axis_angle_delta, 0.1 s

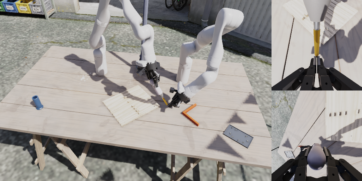R 398 124 226, 25 26 -93, -72 -59 -36, 35. L 400 247 63, -1 -57 -82, -100 1 0, 2. Camera 1323 159 1017, -72 -12 -68, -16 99 0

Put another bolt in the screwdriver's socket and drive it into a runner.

right position: 0.0 0.0 0.0; rotation: 0.02 -0.49 0.87 17.2; gripper: 2.5
left position: 0.0 -0.1 0.2; rotation: -0.92 -0.39 0.02 0.3; gripper: 0.0
